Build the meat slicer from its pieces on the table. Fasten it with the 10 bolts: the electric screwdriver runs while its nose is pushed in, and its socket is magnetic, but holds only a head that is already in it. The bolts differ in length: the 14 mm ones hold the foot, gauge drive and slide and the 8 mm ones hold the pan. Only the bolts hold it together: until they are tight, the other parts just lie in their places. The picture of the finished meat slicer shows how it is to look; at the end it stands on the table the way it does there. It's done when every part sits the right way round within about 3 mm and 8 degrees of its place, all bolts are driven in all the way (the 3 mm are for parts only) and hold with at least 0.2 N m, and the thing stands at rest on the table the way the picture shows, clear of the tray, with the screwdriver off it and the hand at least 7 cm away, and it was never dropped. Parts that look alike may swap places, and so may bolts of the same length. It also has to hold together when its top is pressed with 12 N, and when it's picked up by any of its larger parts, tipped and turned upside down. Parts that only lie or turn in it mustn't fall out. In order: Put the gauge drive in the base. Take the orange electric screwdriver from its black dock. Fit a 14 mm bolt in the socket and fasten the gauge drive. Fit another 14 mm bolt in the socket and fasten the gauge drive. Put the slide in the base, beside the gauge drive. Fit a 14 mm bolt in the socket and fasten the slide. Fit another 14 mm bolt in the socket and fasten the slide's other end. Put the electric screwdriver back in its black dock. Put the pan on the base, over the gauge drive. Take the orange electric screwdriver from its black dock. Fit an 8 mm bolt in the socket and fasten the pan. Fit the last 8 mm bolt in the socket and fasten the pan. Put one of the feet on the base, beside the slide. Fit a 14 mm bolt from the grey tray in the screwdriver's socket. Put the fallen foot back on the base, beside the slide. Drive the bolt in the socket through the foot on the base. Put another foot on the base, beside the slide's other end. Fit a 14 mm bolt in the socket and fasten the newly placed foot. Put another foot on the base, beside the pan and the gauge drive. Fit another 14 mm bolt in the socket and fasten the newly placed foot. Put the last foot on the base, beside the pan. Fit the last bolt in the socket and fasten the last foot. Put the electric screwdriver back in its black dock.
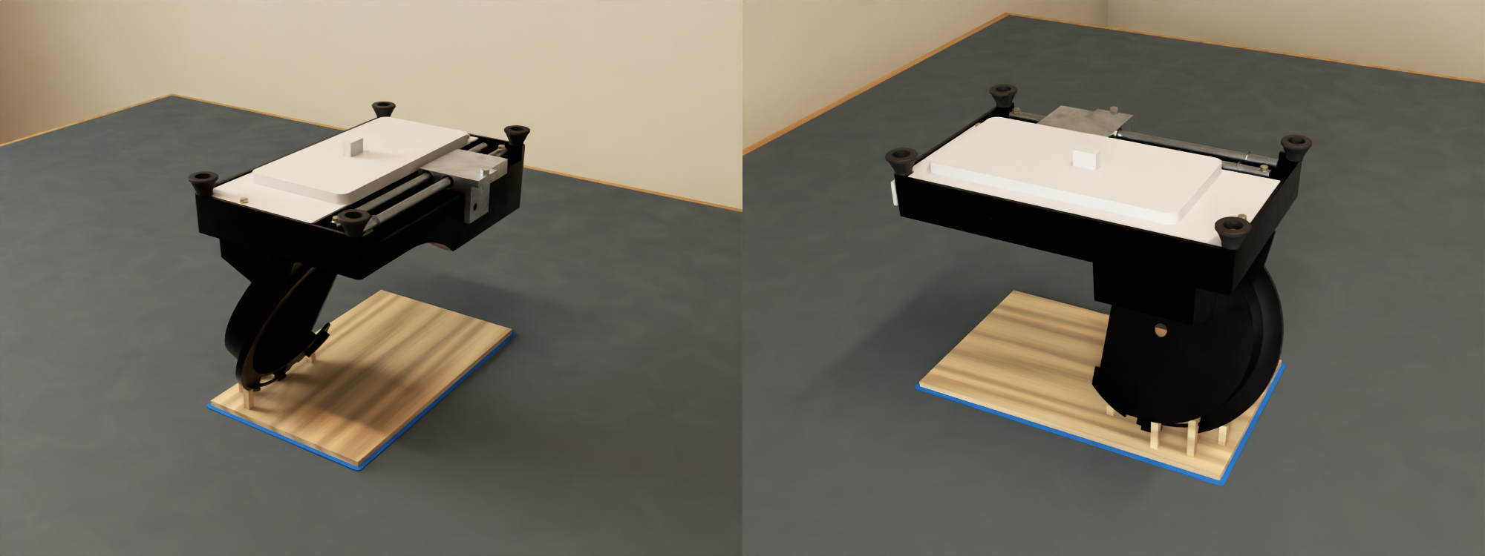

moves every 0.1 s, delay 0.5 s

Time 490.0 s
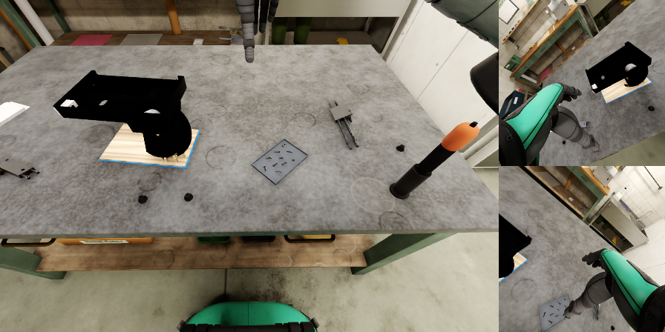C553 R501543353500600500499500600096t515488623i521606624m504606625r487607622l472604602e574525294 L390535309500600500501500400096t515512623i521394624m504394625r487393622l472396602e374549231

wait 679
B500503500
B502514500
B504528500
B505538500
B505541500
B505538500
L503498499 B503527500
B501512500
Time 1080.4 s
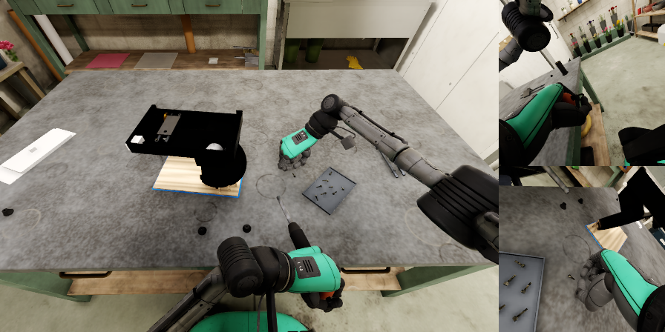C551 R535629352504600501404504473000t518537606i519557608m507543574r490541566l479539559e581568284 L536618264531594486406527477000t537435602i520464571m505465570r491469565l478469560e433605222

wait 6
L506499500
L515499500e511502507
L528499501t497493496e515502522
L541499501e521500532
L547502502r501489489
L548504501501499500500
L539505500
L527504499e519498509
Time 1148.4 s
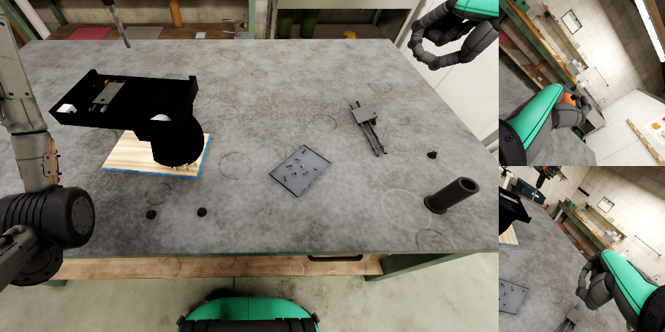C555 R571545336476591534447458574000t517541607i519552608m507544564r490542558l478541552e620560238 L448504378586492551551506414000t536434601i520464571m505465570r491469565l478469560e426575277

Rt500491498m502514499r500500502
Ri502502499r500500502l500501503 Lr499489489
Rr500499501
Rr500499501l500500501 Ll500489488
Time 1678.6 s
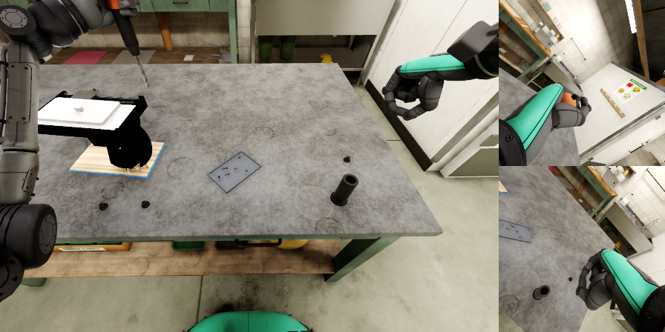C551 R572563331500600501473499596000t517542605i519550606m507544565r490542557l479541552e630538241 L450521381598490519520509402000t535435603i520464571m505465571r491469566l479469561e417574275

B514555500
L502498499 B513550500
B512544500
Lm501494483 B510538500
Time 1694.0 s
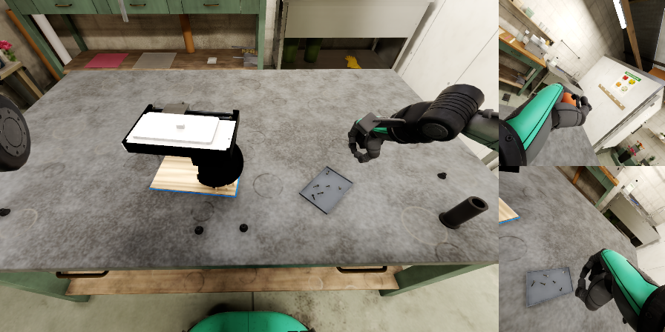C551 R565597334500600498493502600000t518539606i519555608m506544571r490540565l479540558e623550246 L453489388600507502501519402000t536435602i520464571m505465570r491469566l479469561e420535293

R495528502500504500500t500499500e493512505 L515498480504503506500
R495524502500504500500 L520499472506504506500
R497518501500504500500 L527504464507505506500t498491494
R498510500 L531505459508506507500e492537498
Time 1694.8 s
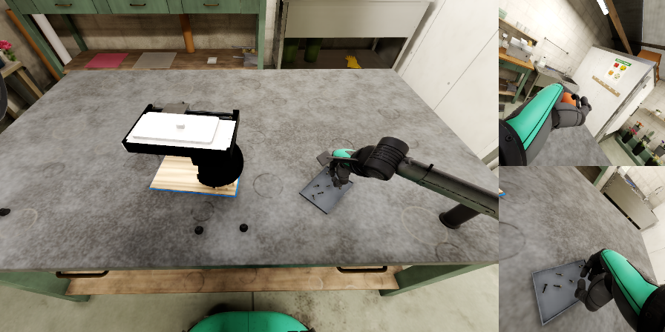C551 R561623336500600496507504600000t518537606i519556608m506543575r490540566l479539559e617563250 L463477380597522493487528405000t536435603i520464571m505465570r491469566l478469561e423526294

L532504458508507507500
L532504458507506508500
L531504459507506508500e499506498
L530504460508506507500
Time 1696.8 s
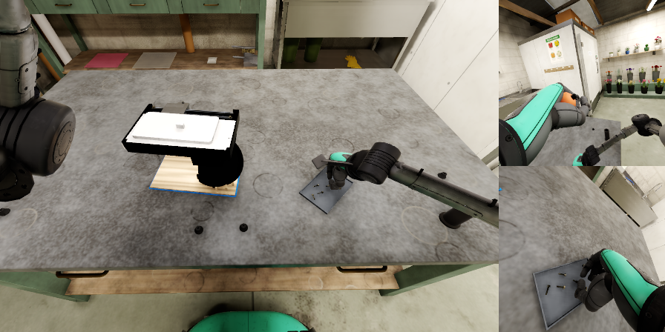C551 R560625336499600496509504599000t518537606i519556608m506543575r490540566l479539559e616564250 L529491292568571483432552448000t536434602i520464571m505465570r491469565l479469561e432540296

L499549494502502504500r500488486
L498550494502503504500t498492494
L499550494502503504500i502491482
L499549494502502505500l499492490
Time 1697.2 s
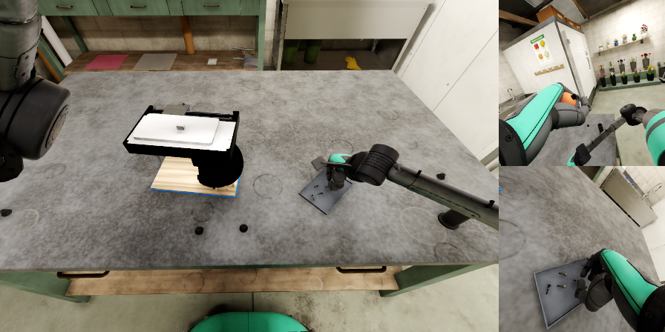C550 R560626336499600496509504599000t518537606i519556608m506543575r490540566l479539559e616565251 L539500279560578485425550457000t536435603i520464571m505465570r491469565l478469561e434535297

L499549493502502505500
L499549492502503504500
L499548493502503504500l500491490
L500547493502503505500
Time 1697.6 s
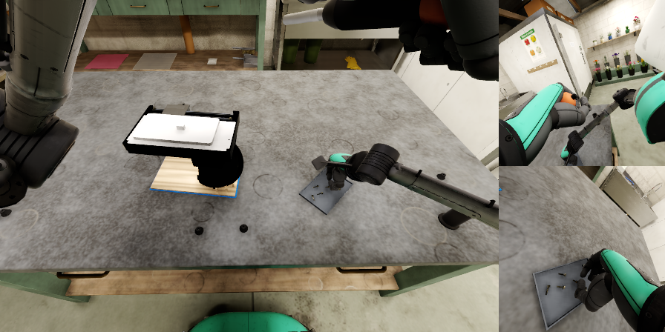C551 R560626336499600496509504599000t518537606i519556608m506543575r490540566l479539559e616565251 L539521276556582484420547461000t536435602i519464571m505465570r491469565l478469561e429546295

L500548493502502505500e490518489
L499548493501502504500t498493496
L499548493501503504500r500488487
L498547493502503504500
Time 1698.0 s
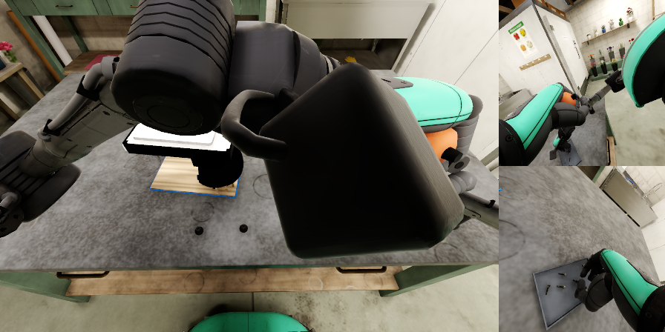C551 R560626336499600496509504599000t518537606i519556608m506543575r490540566l479539559e616565251 L539543273550585484417543465000t536434602i520464571m505465570r491469565l478469561e423558290

L497547494502502504500
L498548495502502504500
L500549495502502504500e495513489
L500548494502502504500
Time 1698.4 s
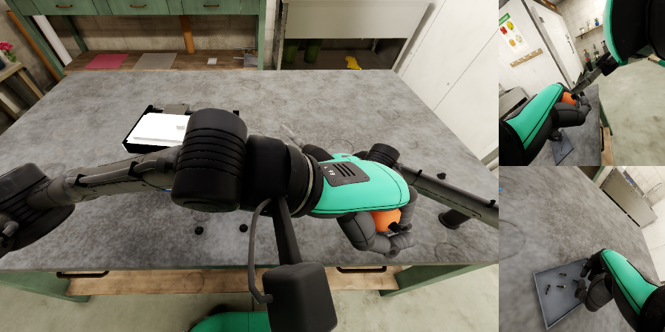C551 R560626336499600496509504599000t518537606i519556608m506543575r490540566l479539559e616565251 L539564270545588483413539469000t536434602i520464571m505465570r491469565l479469561e419567284

L499547494502503504500
L499545494502503504500l499492490
L499542495502502504500
L499532496502501503500t498493496
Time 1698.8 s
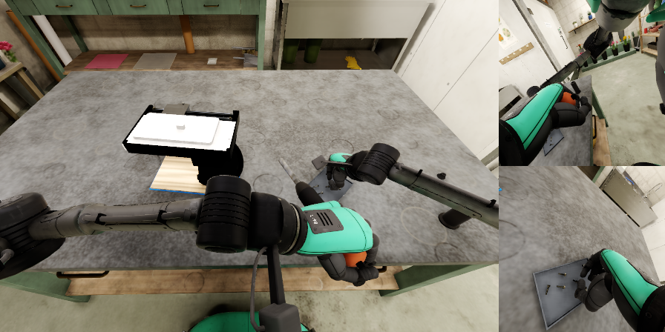C551 R560626336499600496509504599000t518537606i519556608m506543575r490540566l479539559e616564251 L538586267540590483410534473000t536435602i520464571m505465570r491469565l479469561e415574277

L500521497m500493486
L500509499501500501500
hold
hold
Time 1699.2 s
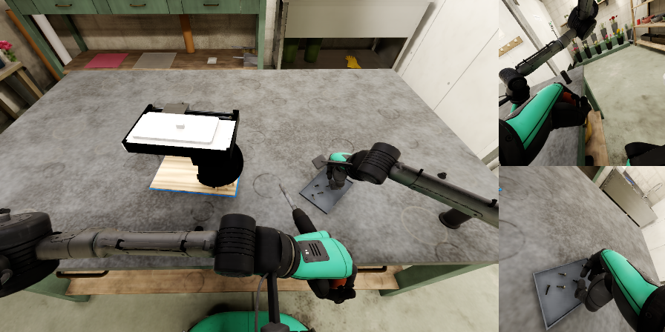C551 R560625336499600496509504599000t518537606i519556608m506543575r490540566l479539559e616564250 L538607265534593483407530478000t536435602i520464571m505465570r491469565l478469561e414579272

L500499500i502491483
L500499500502500500500l500492489
hold
hold
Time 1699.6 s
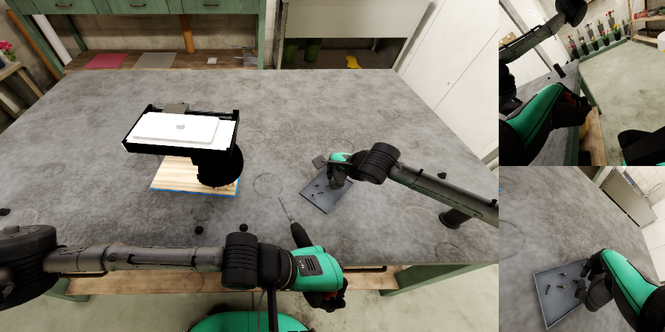C551 R560625336499600496509504599000t518537606i519556608m506543575r490540566l479539559e616564251 L537617263531593483406528479000t536435602i520464571m505465570r491469565l478469561e415582270

Lt497493495r500487488
hold
hold
hold
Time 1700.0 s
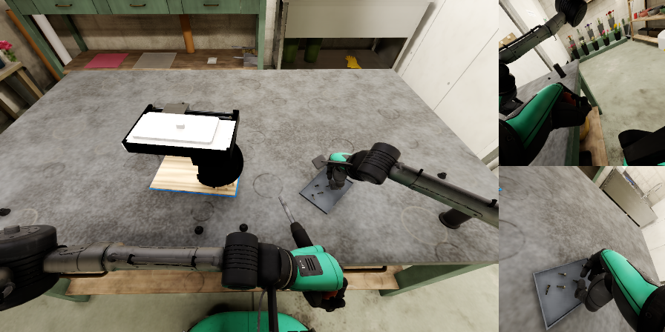C551 R560625336499600496509504599000t518537606i519556608m506543575r490540566l479539559e616564251 L537617263531594484406528479000t536435602i520464571m505465570r491469565l478469560e415582270

Lt498494496
Ll500491490
hold
Lr500488487
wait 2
Li501491483
hold
Lt498495496
Ll499492490
Lt498495497
hold
Li502491483
hold
R500502500
R499507500
R499511500500499500500
R499514501 Ll500491490
R499514501
R499509500
R500504500 Lt498495498
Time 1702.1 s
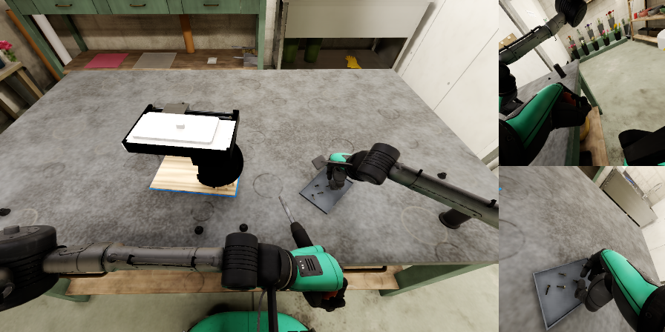C551 R560626336499600496509504599000t518537606i519556608m506543575r490540566l479539559e616564251 L537617263531594484406528479000t536434601i520464571m505465570r491469565l478469560e415582269

R500501500
hold
hold
hold
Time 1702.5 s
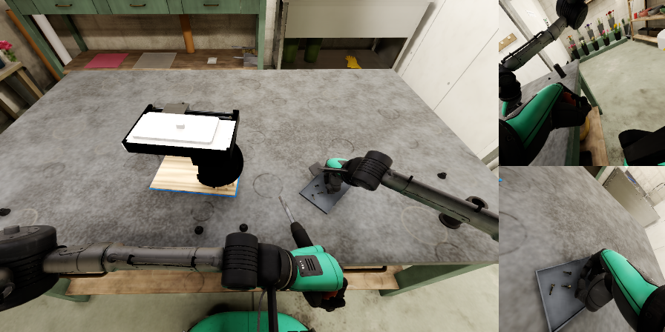C551 R560632336499600496509504600000t518537606i519556608m506543575r490540566l479539559e614567251 L537617263531594484406528479000t536434601i520464571m505465570r491469565l479469560e415582269

hold
hold
Lt498495496
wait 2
Lt498495497
hold
R500501500
hold
R500502499
R500502499
Ll499492490
Rt500502500i500499501
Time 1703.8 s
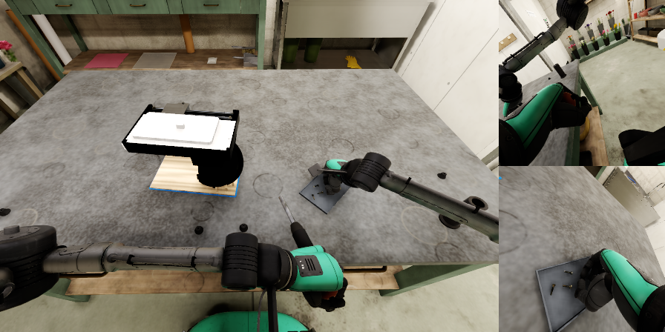C551 R560633337499600496509504600000t518537606i519556608m506543575r490540566l479539559e614567251 L537617263531594484406528479000t536435602i520464571m505465570r491469565l479469560e415582269

R500502499t500505500i500496501
hold
Rt500504500i500496500
Rt500501499i500499500m500500499
Rt501503497i501497498m500500497r500500498l500500498
Rr500500497
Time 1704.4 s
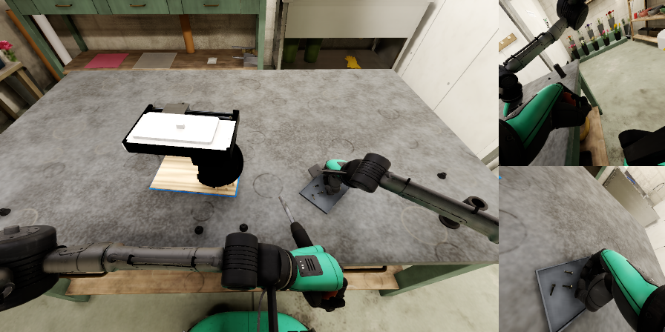C551 R560633337499600497509503600000t518537606i519556607m506543575r490540566l479539559e614568251 L537617264532594484406528479000t536435602i520464571m505465570r491469565l478469560e415582269

Rt500504498i500496499m500500497l501500497
Rm500500497r500500497
Rm500500497r500500497l501500498
R500502499m500500497l500500498 Lm500493487
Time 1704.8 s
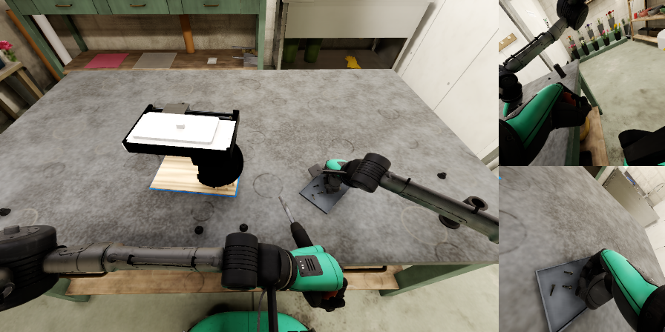C551 R560633337499600497509503600000t518540607i519554608m506543574r490540566l479539559e614568251 L537617264532594484406528479000t536435602i520464571m505465570r491469565l478469560e415582270

Ri501497498m500500497r500500497l500500498 Ll500491490
Rm500500497l500501498
Rr500501498
Rm500501498l500501499
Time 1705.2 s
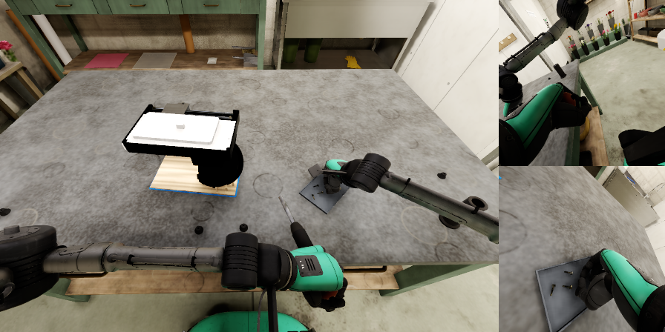C551 R560633337499600497509503600000t518540607i519553608m506543570r490540562l479539556e614568251 L537617264532594484406528479000t536435602i520464571m505465570r491469565l478469560e415582270

Rr500501499e490523487
Rr500501499l500501499 Lt499494497m500493486
hold
hold
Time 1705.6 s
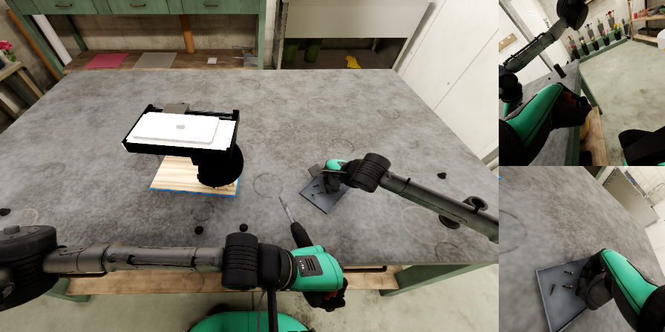C551 R560633337499600497509503600000t518540607i519553607m506543566r490540559l479539554e614568251 L537617264531594484406528479000t536435602i520464571m505465570r491469565l479469560e415582269

hold
hold
hold
Ri500497499
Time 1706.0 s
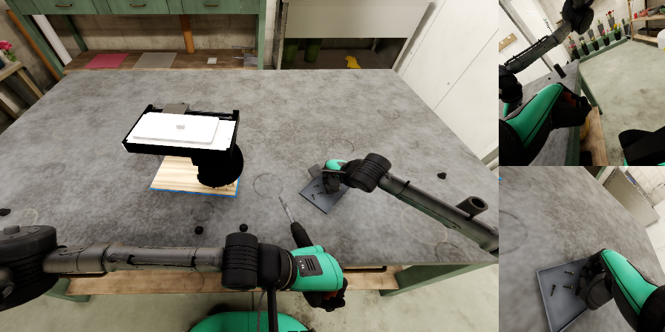C551 R560633337499600497509504600000t518540606i520553607m506544565r490542558l479541553e612573248 L537617264532594484406528479000t536435602i520464571m505465570r491469565l479469560e415582269

Lt498494496
hold
R501500499
R501498499t501504497 Li501491484
R498493500500503499500
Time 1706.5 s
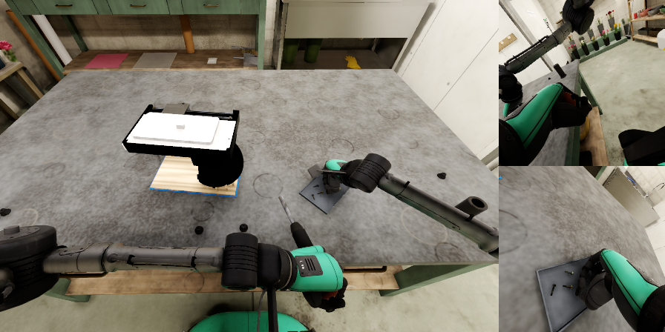C551 R560633337499600497508503600000t518540606i520553607m506544565r490542557l479541552e612573248 L537617264532594484406528479000t536435602i520464571m505465570r491469565l479469560e415582270

R494487502500508499500
R488480506500518500500t501503498
R482475510500529500500
R476479513500538500500 Lt498495497l499492490
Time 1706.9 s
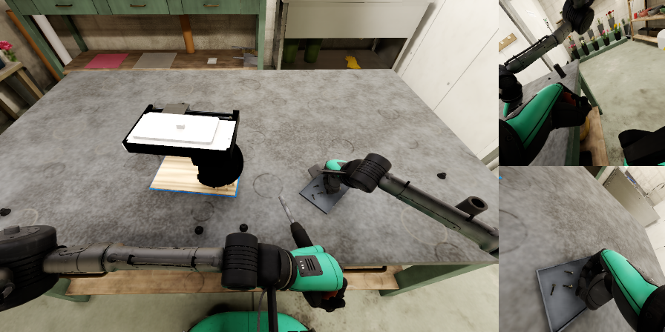C551 R560633336499600496509504600000t517540606i519554608m506544565r490542557l479541552e612573247 L537617264531594484406528479000t536435602i520464571m505465570r491469565l479469560e415582269

R471487516499544500500 L499499500
R467500516499546500500e433518540
R467512514500545499500 Li502491483
R474519511500537498500 Lt497495497m500493485
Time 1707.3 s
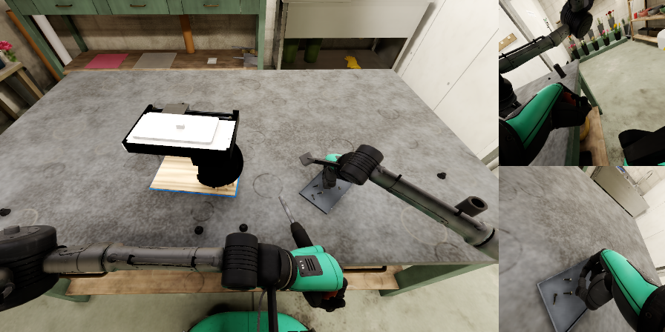C551 R556627338499600497528504596000t518541606i519553608m506544564r490542557l479541552e609576250 L537617264531594484406528479000t536434602i520464571m505464570r491469565l479469560e415582270

R482521508500528499500
R490518505500517499500
R496514501500508500500 Lt498495497
R499508500
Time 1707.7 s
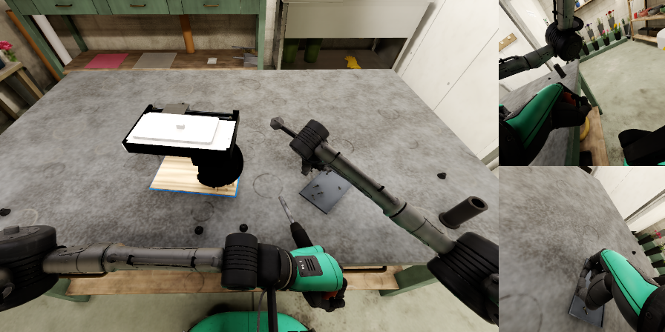C551 R543625346496600498584505554000t518541606i519553608m506544564r490542557l479541552e579586268 L537618263531594484406528479000t536435602i520464571m505465570r491469565l478469560e415582269

R499504500t500503499
R500502500t500501500i500499500
Rt500499500i500501500
Ll500491490
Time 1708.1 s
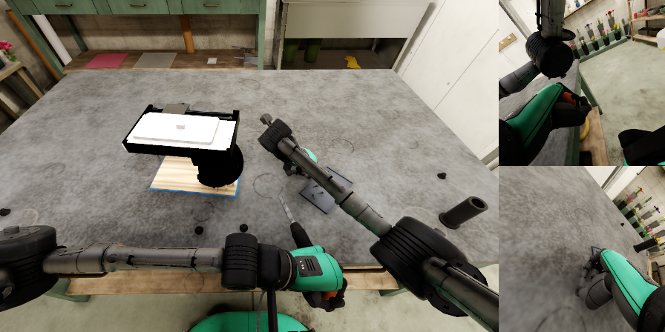C551 R538632348497600498596504528000t518541606i519553608m506544564r490542557l479541552e566587273 L537618263531594484406528479000t535435602i520464571m505465570r491469565l478469560e415582269

Rt500498500i500503500
Rt500498500
Rt500499500 Lr500488486
R500498499
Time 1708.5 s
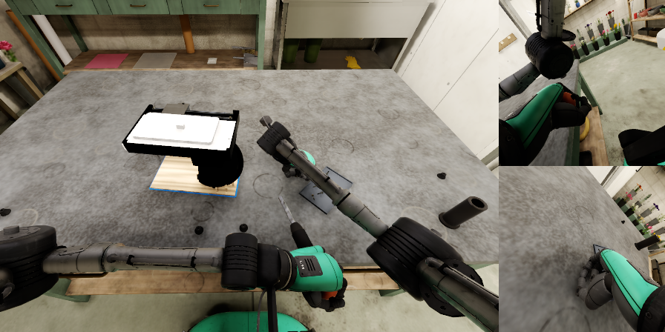C551 R537634348496600498596504527000t518540606i519553608m506544564r490542557l479541552e565587273 L537617263532594484406528479000t536435602i520464571m505465570r491469565l478469560e415582269

R500496499i499502501
R500492500500498500500m500500502r500500502l500499502
R499487500500494500500t500499500m500499506
R499486501500483500500m500500503r500497504l500499505
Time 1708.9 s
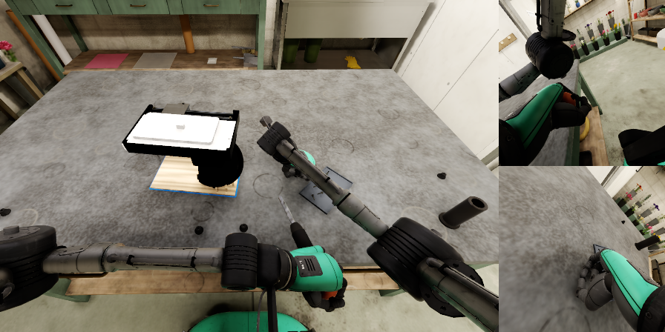C551 R537634348496600498596504527000t518538606i519555607m506544564r490542557l479541552e565587272 L537618263531594484406528479000t536435602i520464571m505465570r491469565l479469560e415582269

R499488501500472500500m500498504r500497504l500499504e528497496 Lr500488487
R500491502500461500500m500499504l500499504
R499494502500452500500r500500502
R499496502500448501500r500500502l500500502 Ll499492490
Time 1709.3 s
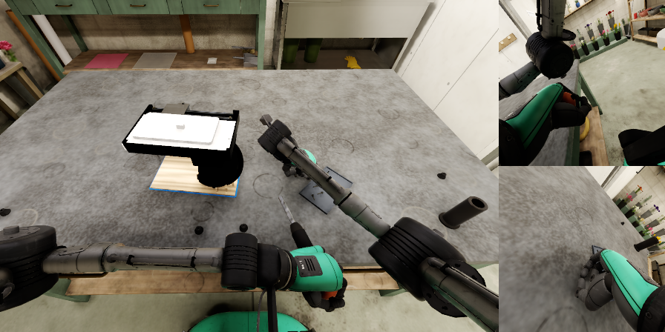C551 R538632348496600498595504529000t518538606i518557608m506544566r490542559l479541553e565587272 L537618263531594484406528479000t536435602i520464571m505465570r491469565l479469560e415582269

R499496502500447501500m500501502e544484487
R499496502501447501500r500501501
R499497502500447501500r500501502
R499499502500447501500 Lt498496497
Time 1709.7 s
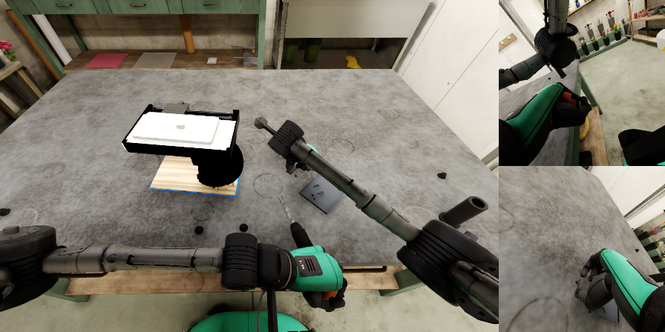C551 R537627349499600496564504576000t518538606i518557608m506542572r490539563l479539558e580585269 L537617263532594484406528479000t536435602i520464571m505465570r491469565l479469560e415582269

R500500502500448502500
R500501502500449502500e511479509
R499502503500451502500 Ll500491490
R499502504500452501500
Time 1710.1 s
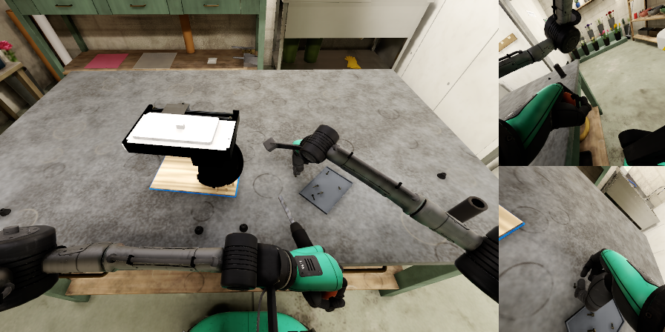C551 R537626350502600495491505599000t518537606i518557608m507543574r490540565l479539559e596578265 L537617264532594484406528479000t536435602i520464571m505465570r491469565l478469560e415582269

R499503503500451501500
R499503502500451501500
R498503502500452501500 Lt499496498
R498503501500461501500 Lr499488488
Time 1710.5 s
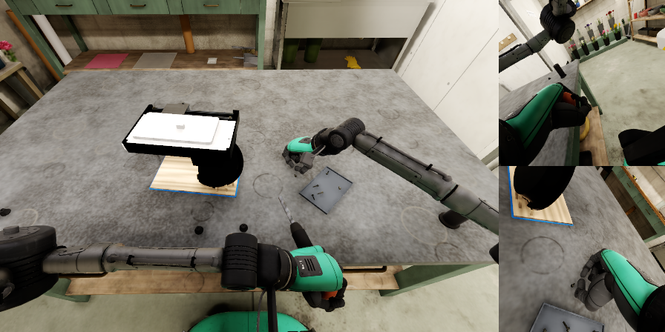C551 R536626350504600497431505572000t518537606i518557608m507543574r490540566l479539559e601572266 L537617263531594484406528479000t535435601i520464571m505465570r491469565l478469560e415582269

R498502501500473500500
R499501501500484500500
R500499500
hold
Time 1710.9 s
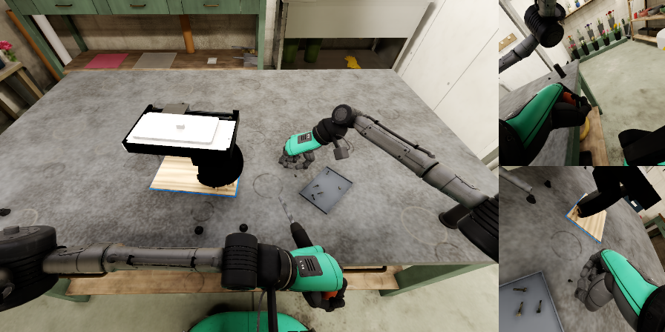C551 R536628351504600500400504508000t518537606i518557608m507543574r490540566l479539559e593570275 L537617263531594484406528479000t536435601i520464571m505465570r491469565l479469560e415582269

hold
hold
Lr500488487
hold
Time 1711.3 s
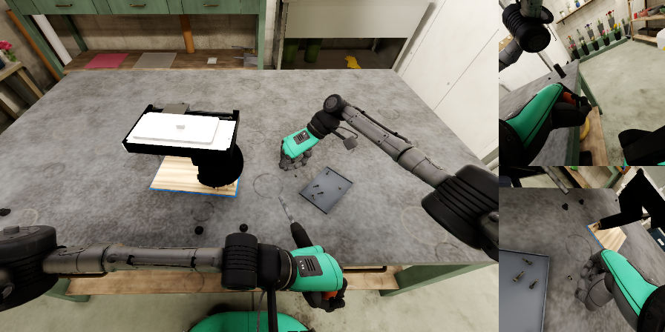C551 R536629352503600501404503473000t518537606i518557608m507543574r490540566l479539559e582567284 L537617263531594484406528479000t536435602i520464571m505465570r490469565l478469560e415582269

Ll499492490
Lt498495498
Lm500493484
hold
Lt498495497
hold
Ll500492490
Lr501488488
Lm500493485
Lt498495496
hold
hold
Lt498495497
hold
hold
Lr500488487
Lt498495498
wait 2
L505499499l500491490
L513501498
L525503497
R500500500 L536504494
L543503492e544512505
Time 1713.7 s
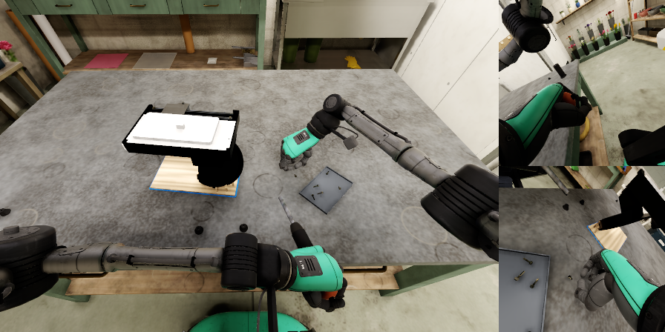C551 R536629352503600501404503473000t518537606i518557608m507543574r490540566l479539559e582567284 L537617263531594484406528479000t536435602i520464571m505465570r491469565l478469560e415582269

L545502492
L538501494
L527500495
L515499497
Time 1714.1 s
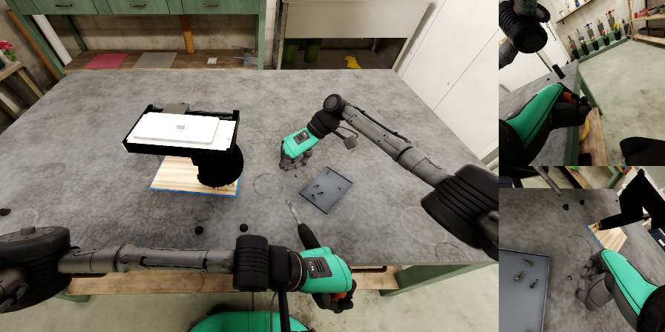C551 R536629352503600501404503473000t518537606i518557608m507543574r490540566l479539559e582567284 L543619263531594484406528480000t536435602i520464571m505465570r491469565l479468560e421584270

L506499499r499488487
hold
Ll499492490
hold
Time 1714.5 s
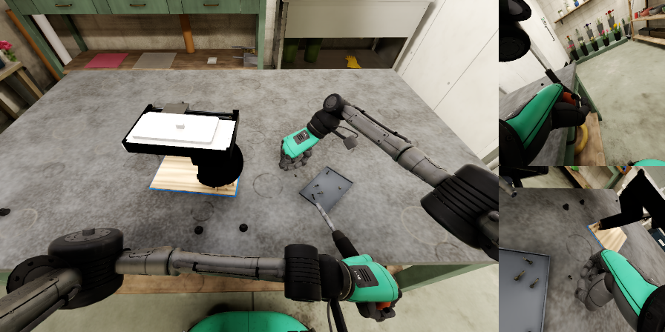C551 R535629352503600501404503473000t518537606i518557608m507543574r490540566l479539559e581567284 L561620260531594484406528480000t536435602i520464571m505465570r491469565l479468560e439589271

Lt497495496r500488488
hold
hold
hold
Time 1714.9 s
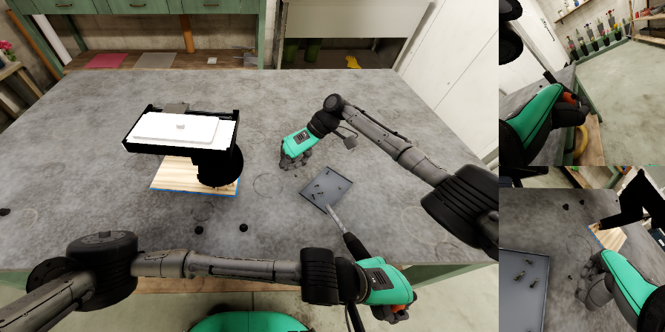C551 R536629352503600501404503473000t518537606i518557608m507543574r490540566l479539559e582567284 L565620259531594484406528479000t536435602i520464571m505465570r491469565l478469560e443589270

hold
hold
Lt498496498m500493486
hold
Ll500491490
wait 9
Lt499496498
hold
hold
Lt498496498
hold
hold
Ll499492490
Li501492483
hold
Lr501488488
hold
hold
Ll500492490
hold
hold
Lr500488488
hold
hold
hold
hold
Lt498496497
hold
Ri500499500
R500502499500502500500t500504500i501495500 L498499504500500499500
R501506499500505499500 L496499511500501497500
R501509499500507499500i501495499 L492501521498501494500r499488488
R501511498500507500500t500499500i500499499 L487503529496501492500l500491490
R501509499t500502498i500497498m500500499r500500499l500500499 L485503534496501490500
R500505499t500503498i500496498m500500497r500500497l500500497 L486502534496501490500
R499502500l501500497 L488502531496501491500t498497498i502492483e490460532
